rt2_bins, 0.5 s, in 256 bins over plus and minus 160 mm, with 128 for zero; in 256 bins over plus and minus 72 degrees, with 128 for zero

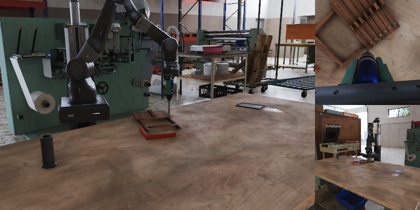R 323 410 152, 0 -1 -100, -81 59 -1, 36. Base. Camera 1676 -72 420, -93 29 -23, 30 95 -1

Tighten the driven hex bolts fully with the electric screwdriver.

0 127 112 130 145 128 128 194 128 128 128
